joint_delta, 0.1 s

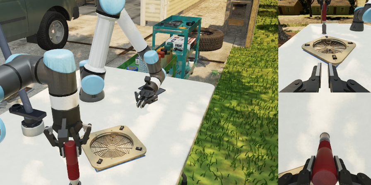R joints 3 -13 120 108 92 63, 436 -275 225, 2 -4 -100, -86 -50 0, 35. L joints -36 16 131 76 38 14, 431 289 100, 0 -98 -19, -100 0 0, 12. Camera 871 -792 732, -35 83 -44, 92 39 1

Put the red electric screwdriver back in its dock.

R500503507510500500491
